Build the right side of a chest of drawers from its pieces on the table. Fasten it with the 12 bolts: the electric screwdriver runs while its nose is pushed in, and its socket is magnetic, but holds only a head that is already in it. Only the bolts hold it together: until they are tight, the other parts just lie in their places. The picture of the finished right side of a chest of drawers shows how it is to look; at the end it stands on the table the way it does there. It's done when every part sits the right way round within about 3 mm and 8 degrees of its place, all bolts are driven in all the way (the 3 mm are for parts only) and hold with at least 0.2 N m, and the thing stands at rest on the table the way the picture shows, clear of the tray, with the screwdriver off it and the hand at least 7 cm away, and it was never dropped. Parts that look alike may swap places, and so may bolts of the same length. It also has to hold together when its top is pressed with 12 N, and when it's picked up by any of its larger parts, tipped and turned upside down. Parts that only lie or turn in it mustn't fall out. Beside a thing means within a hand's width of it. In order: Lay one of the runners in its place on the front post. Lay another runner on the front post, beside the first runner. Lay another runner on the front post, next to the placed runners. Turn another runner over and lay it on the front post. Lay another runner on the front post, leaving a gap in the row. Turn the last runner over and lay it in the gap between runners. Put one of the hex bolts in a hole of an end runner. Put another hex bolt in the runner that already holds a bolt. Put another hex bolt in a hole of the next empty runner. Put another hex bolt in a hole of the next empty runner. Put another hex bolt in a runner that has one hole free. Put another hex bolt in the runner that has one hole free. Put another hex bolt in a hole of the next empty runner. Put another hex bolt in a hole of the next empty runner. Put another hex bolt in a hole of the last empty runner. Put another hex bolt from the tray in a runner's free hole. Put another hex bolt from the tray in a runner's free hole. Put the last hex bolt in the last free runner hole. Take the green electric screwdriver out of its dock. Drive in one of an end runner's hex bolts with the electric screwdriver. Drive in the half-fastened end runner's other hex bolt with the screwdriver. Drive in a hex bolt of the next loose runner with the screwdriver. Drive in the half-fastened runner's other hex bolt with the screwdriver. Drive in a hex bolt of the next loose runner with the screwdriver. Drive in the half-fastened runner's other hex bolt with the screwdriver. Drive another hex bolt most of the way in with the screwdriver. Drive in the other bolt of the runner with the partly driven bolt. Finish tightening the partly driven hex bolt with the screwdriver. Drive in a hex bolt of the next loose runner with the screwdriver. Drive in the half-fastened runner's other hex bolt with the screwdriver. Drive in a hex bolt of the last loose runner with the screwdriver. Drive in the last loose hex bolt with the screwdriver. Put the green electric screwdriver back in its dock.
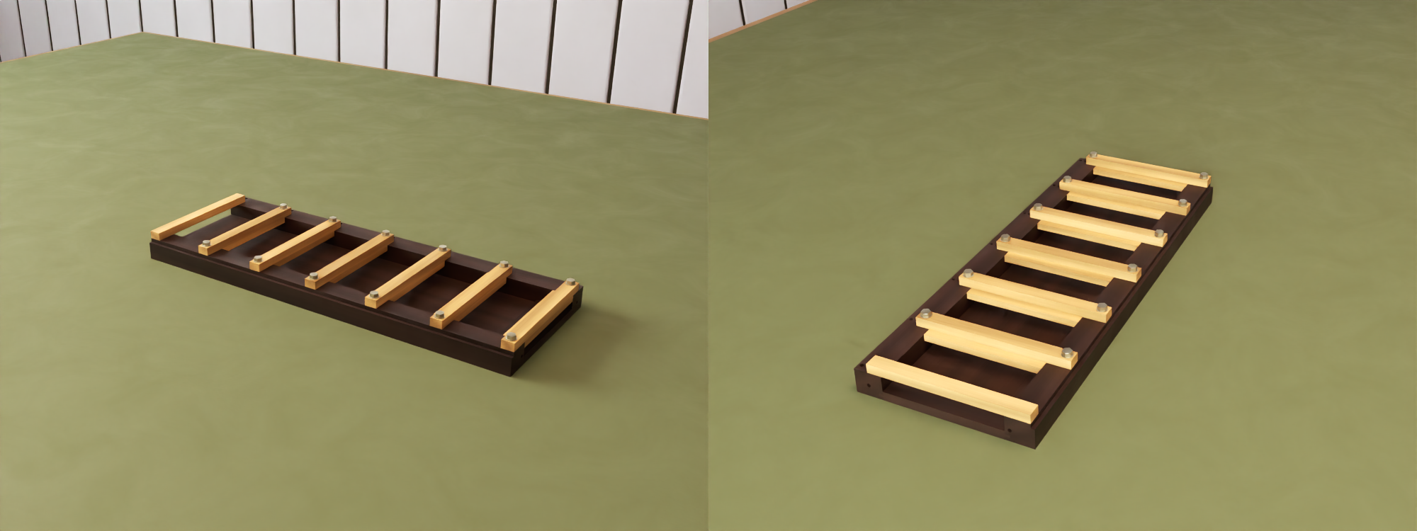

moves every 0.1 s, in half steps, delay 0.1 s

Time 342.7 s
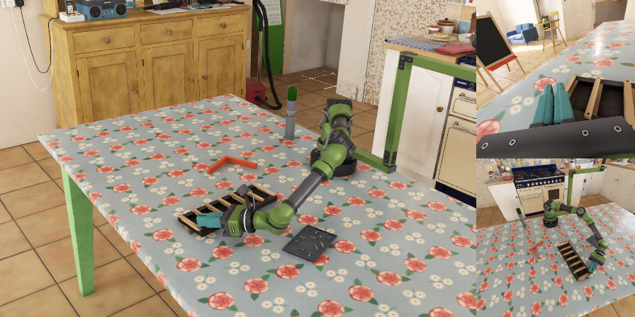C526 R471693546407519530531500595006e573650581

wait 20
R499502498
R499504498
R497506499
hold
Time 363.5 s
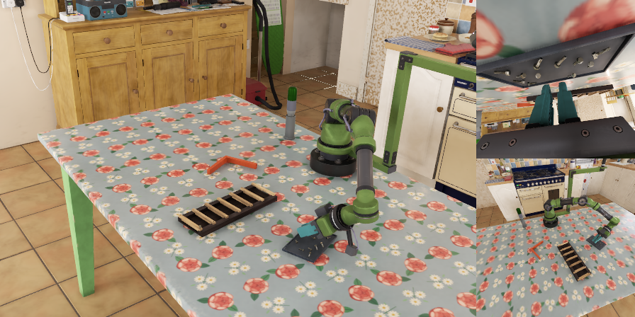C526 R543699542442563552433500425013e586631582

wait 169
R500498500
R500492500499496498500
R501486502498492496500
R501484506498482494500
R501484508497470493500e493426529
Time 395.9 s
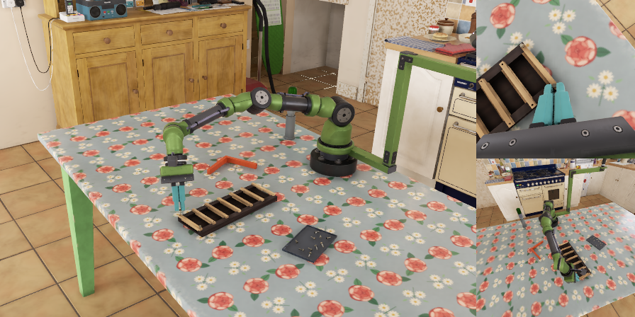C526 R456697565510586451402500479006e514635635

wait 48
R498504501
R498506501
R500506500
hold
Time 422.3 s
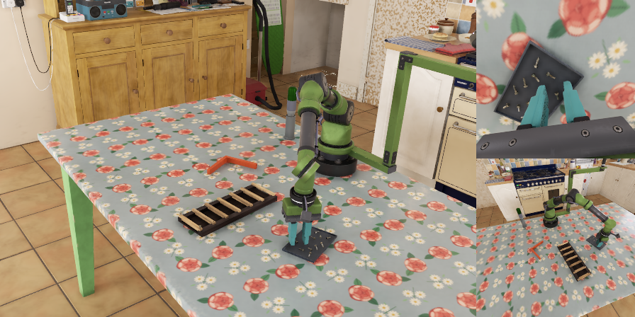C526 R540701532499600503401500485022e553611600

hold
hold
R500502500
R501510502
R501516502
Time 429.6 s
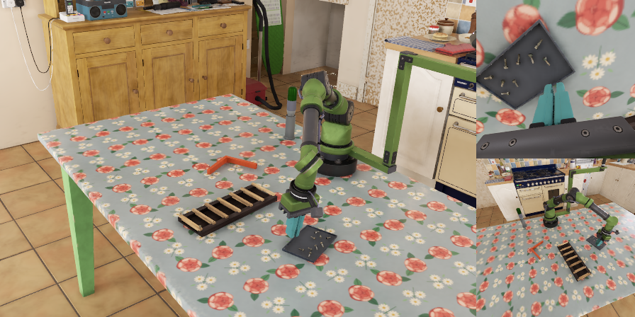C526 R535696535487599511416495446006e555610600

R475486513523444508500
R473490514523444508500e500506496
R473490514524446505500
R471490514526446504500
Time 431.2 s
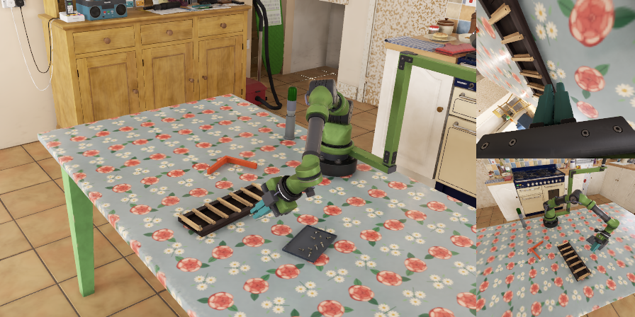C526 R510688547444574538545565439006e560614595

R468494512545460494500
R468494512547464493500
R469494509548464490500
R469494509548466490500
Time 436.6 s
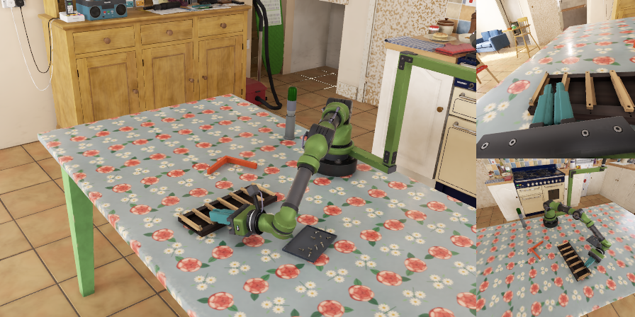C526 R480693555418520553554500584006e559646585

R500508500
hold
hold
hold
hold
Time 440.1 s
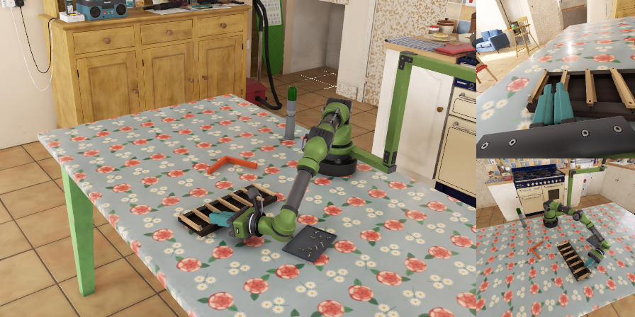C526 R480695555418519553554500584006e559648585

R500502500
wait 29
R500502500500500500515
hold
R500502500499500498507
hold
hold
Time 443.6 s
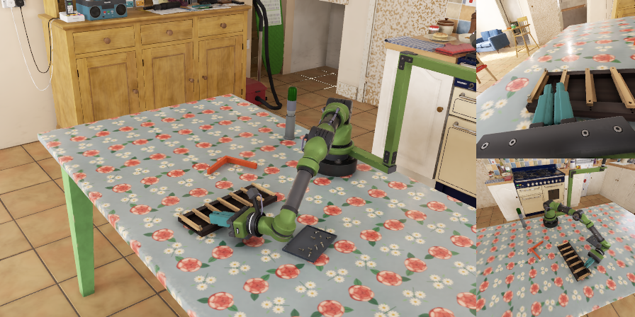C526 R480696555418520553555500584013e559648585

hold
hold
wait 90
R500494500
R502486499498498501500
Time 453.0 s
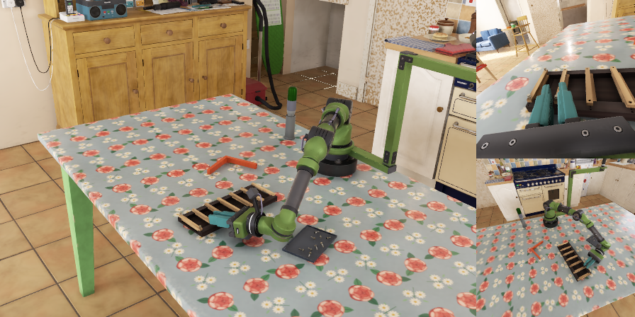C526 R480696555418520553554500584013e559648585

R508476494489498500500
R522472486477500497500
R534472479464500496500
R547474471453500496500
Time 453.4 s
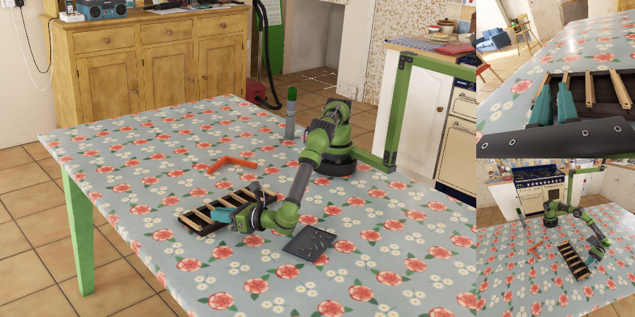C526 R482691553418525551554507584013e560640585

R554478468447500494500
R556484468444502491500
R556490468441504490500
R556492468443506489500e494440531
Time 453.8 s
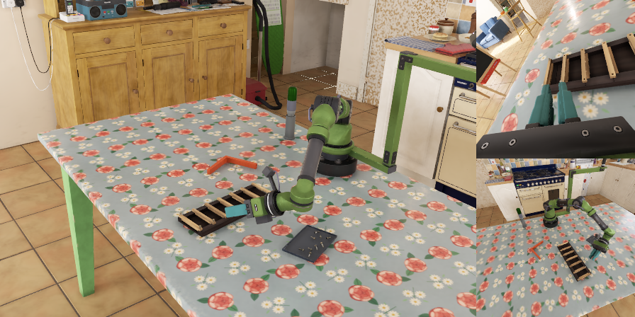C526 R493687547419546537555535576013e562623589

R554494468443508489500
R552496469444510487500
R552498469444512485500
R553500471445512482500
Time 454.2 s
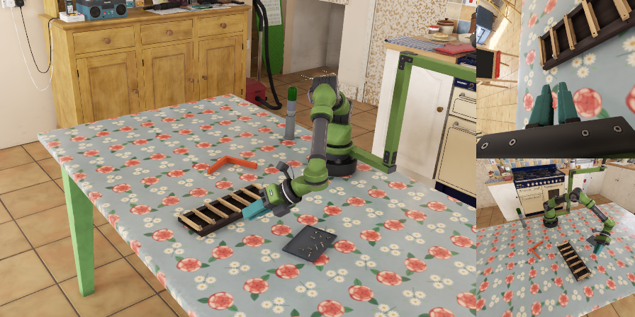C526 R504685541425562520561556556013e561610596

R555500472445512482500
R554502473446512482500
R554504473448514479500
R552506474449514476500e486474532
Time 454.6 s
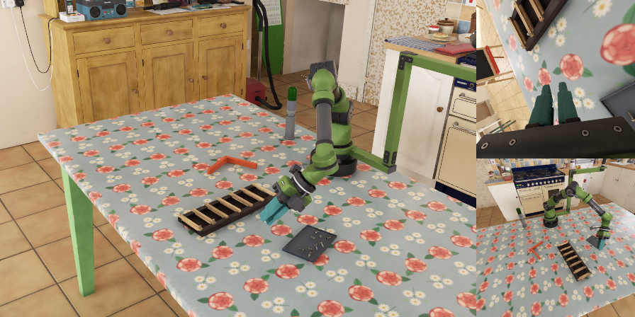C526 R517685534436576495574564521013e560602603

R552506474448516474500
R552508474449516472500
R552512474451514471500
R552516474451514471500
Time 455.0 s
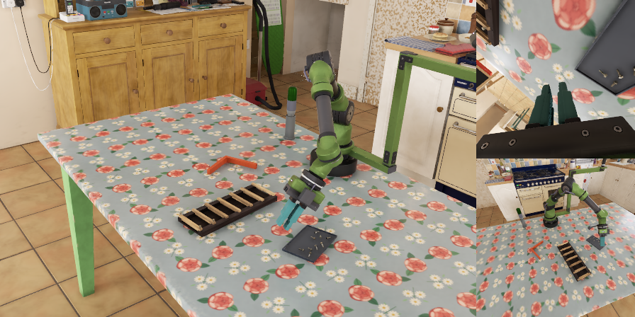C526 R529687528449581471586550490013e558597610

R551520476452516468500
R550524479454514468500e481506506
R543528479461512469500e463518505
R536532482469510472500
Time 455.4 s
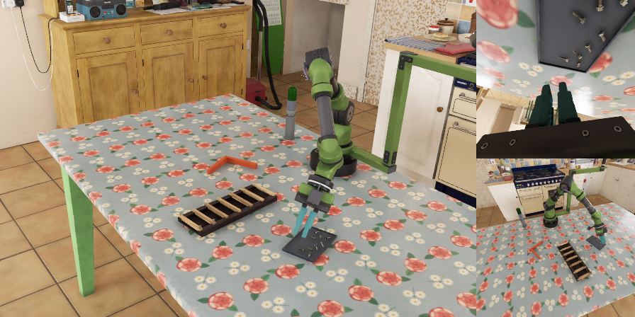C526 R540691523463576447592522467013e557596612

R525530487476508480500
R515524494486504488500
R507518497493502494500
R502514499497500497500
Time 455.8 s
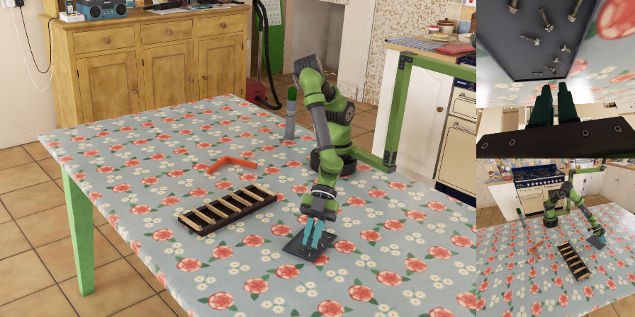C526 R546697521471571436592502460013e550601611

R500508500
hold
hold
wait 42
R499506498
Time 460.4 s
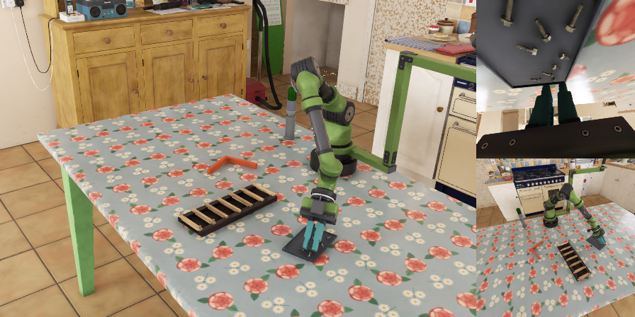C526 R546699521472571435592500460013e548603610

R499514498
R499514498
R500510500
hold
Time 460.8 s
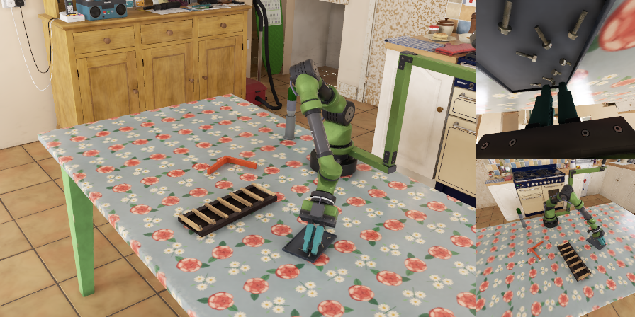C526 R546701520472571435592500460013e547605609

hold
R500500500
R500500500500498500487
hold
R500500500500500500500
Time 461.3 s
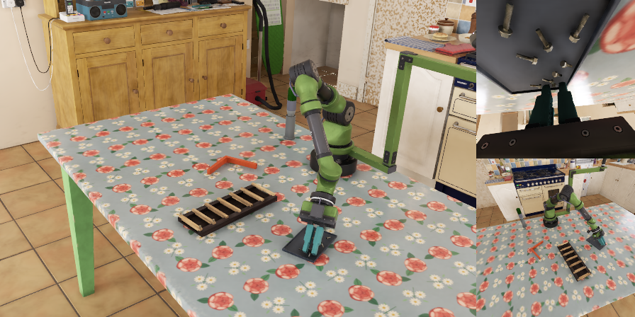C526 R546702520472571435592500461012e547605609

hold
hold
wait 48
R498494501
R496484502503498501500
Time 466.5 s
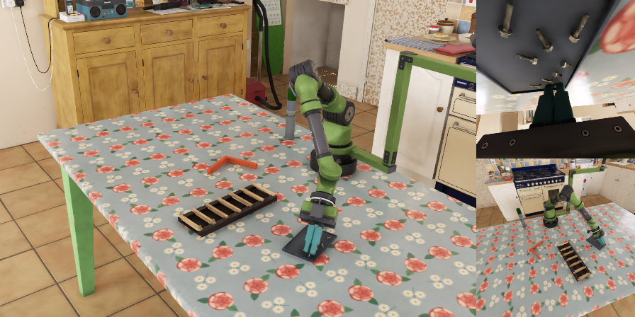C526 R546702520472571435592500461006e547605609

R487472510511496506500
R474462520520492511500
R465464526527488512500
R460470528531486513500
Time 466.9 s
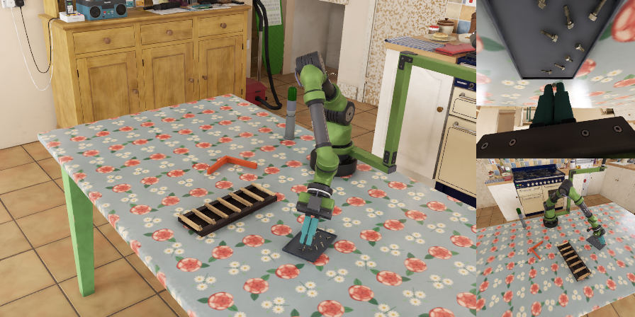C526 R542695523471576441593509465006e552599612

R461474530534486514500
R456480534537484515500
R454484535541480515500
R449488539547476513500
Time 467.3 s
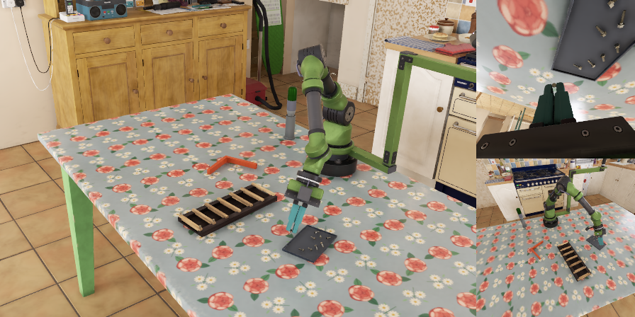C526 R532690530468585458595526481006e553595616

R445488543549474514500
R439490546550472511500
R438492544552472510500
R439496546553472508500
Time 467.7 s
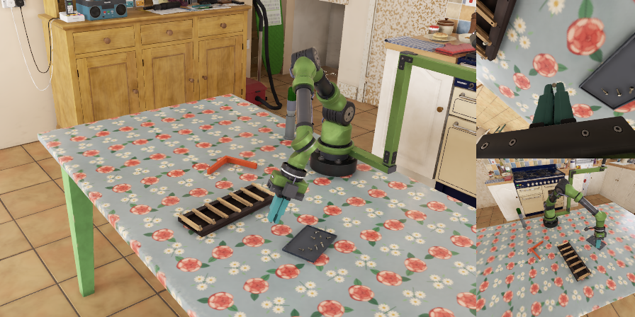C526 R520687539465593484593536510006e549597616

R442500547552470504500
R441504549551472502500
R442508547552472500500
R442512547551472498500
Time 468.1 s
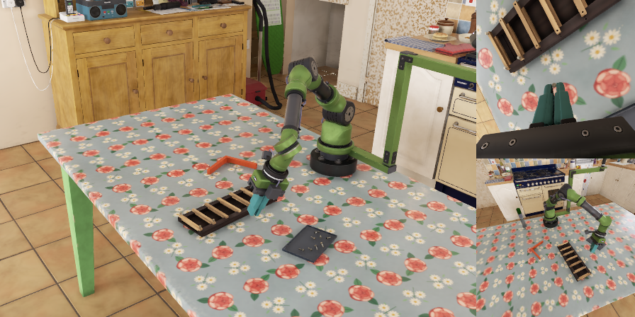C526 R507688549463592513586529542006e546603611

R441516549550474496500
R450520545544478496500
R459528537537482495500
R471530523526488495500
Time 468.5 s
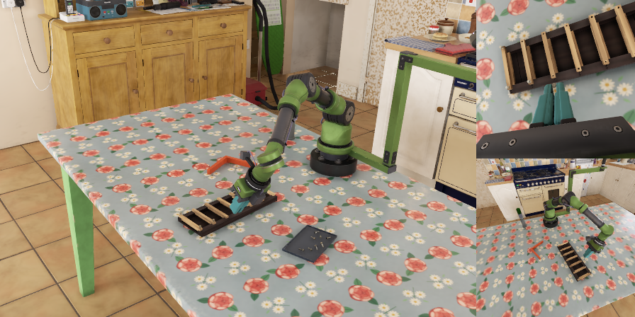C526 R496691557462586535578510561006e545613605

R481526512514494496500
R489518505506496499500
R494514502
R499508498
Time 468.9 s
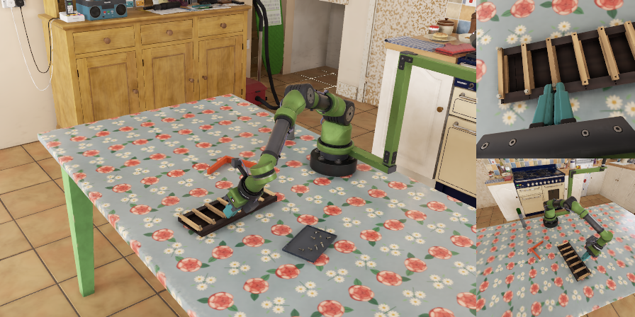C526 R491697561461581544574500567006e544620601

R500504500
hold
R500500500
hold
hold
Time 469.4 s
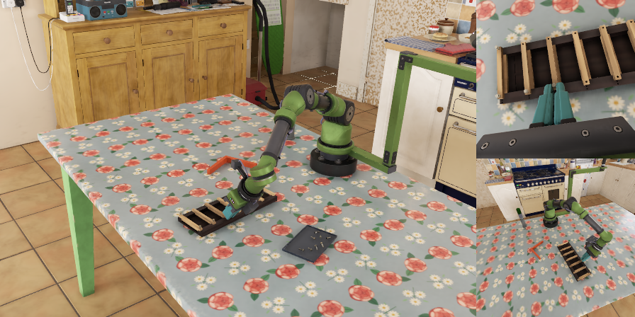C526 R491697561461581543574500567006e544620601

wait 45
R500502500
R500506500
R500508500
R500506500
R500504500
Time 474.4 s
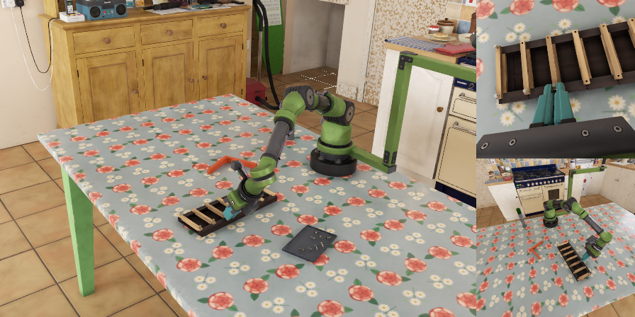C526 R491698561461581543574500567006e543621601

R501506502
hold
R500502500
hold
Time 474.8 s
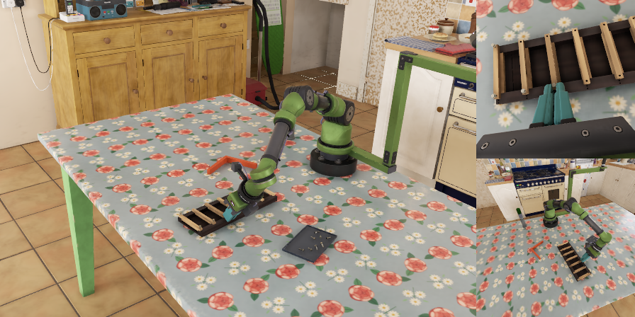C526 R492699561461581543574500567006e543621601

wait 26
R500500500500500500514
hold
R500500500500500500507
hold
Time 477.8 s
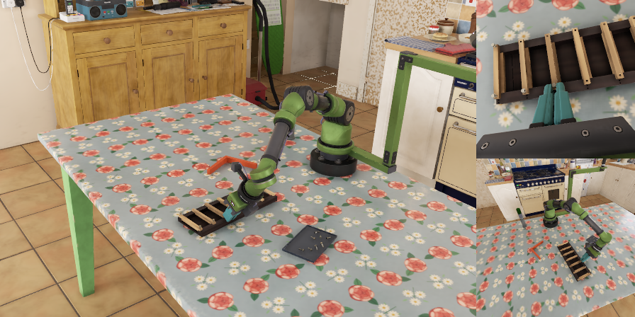C526 R491699561461581543574500567013e543621601

hold
hold
hold
hold
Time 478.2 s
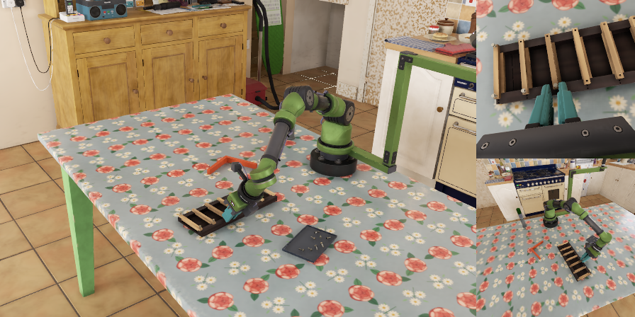C526 R491699561461581543574500567013e543621601

hold
hold
hold
hold
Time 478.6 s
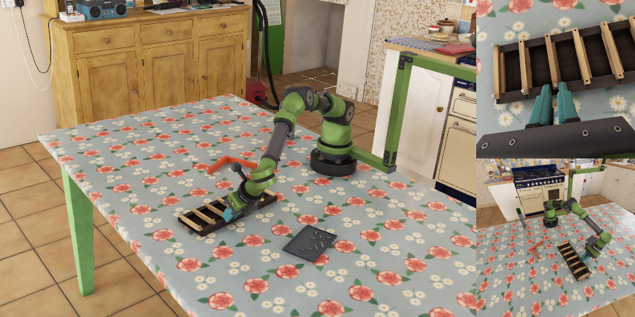C526 R491699561461581543574500567013e543621601

hold
hold
hold
hold
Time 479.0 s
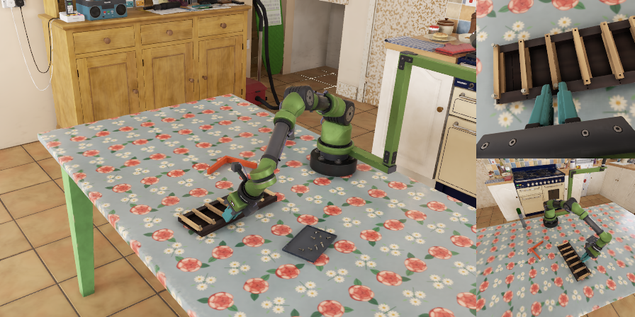C526 R491699561461581543574500567013e543621601

hold
hold
hold
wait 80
R502494499498502501500
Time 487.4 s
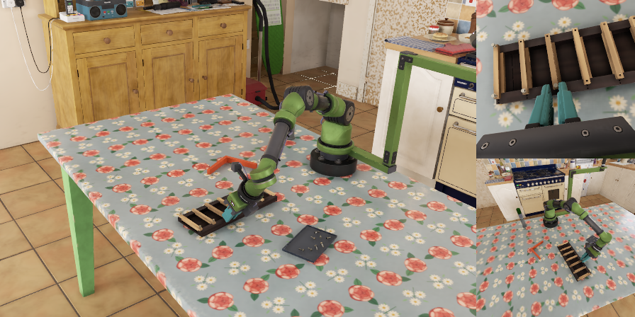C526 R491699561461581543574500567013e543621601

R504486498498504501500e496494506
R507478495494514502500
R512476493489526505500
R518476490484538509500
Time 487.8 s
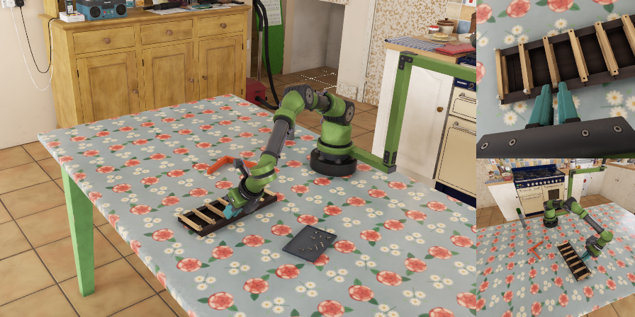C526 R493696560463582543579503561013e543620601

R521478487481548512500
R524480485481552512500
R527484486481554512500
R526488489482556514500
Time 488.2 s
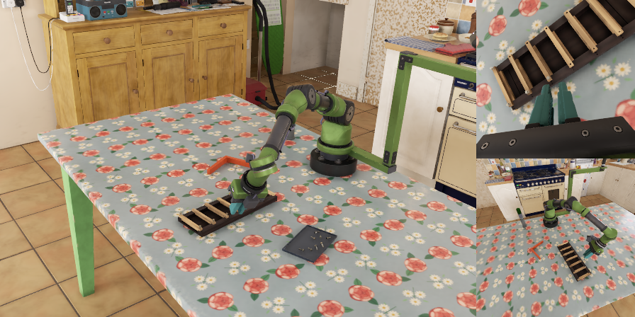C526 R497691557471585544594517529013e545620600

R526490489484558513500
R526492489486558513500
R526494489488556512500
R527494491490556513500
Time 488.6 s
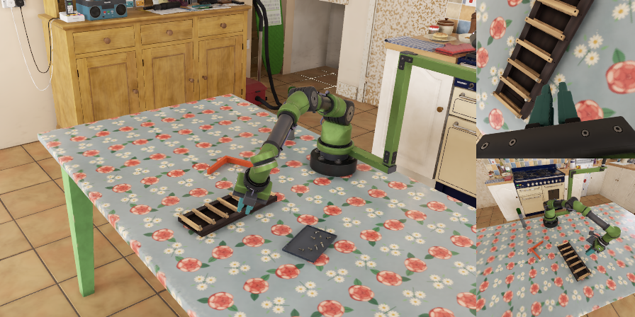C526 R503689555482588544595527485013e546621599

R527494493492558512500
R527494493492558512500
R525494493495558513500
R526496495497558512500
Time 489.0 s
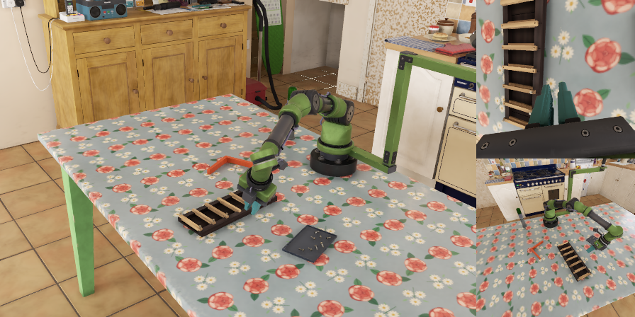C526 R509688553492590544577533445013e547623597

R529498496497558512500e496506500
R529498496499560513500
R529498496501560513500
R531498496503558512500
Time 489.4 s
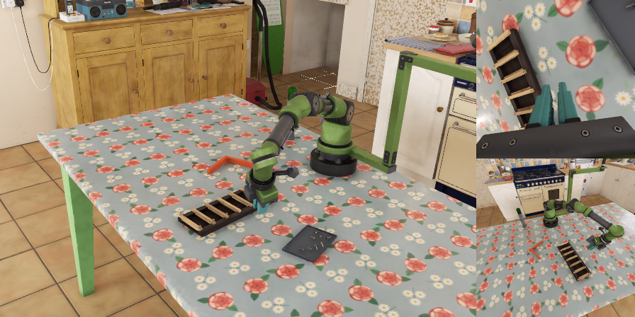C526 R515687552503590544542539418013e547624596

R532498497505558511500
R532498497505558513500
R532498497508558514500
R533498497510558513500
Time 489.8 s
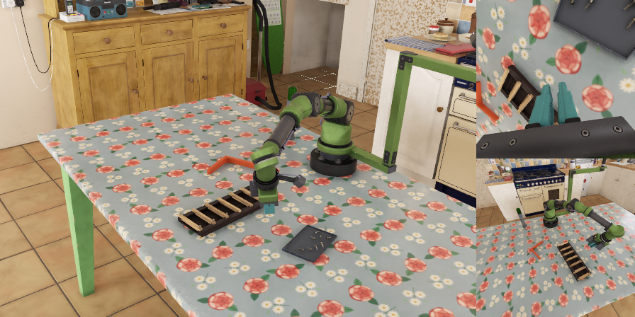C526 R522687552514589543500544410013e548624596

R533500497511558511500
R533502497512558512500
R535502496514556512500
R536502493516556513500
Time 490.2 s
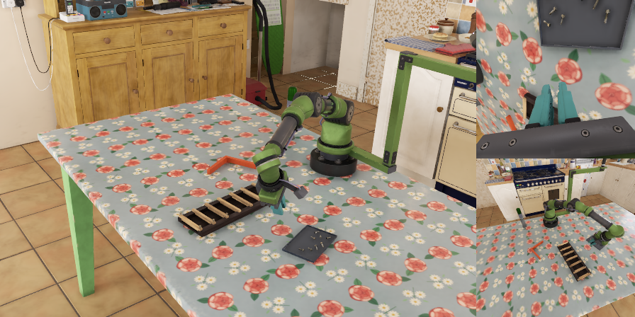C526 R529687551524587543458549423013e549624595

R536504493518556512500
R536504493518556512500
R536502493520556511500e500500500
R538502492522554510500
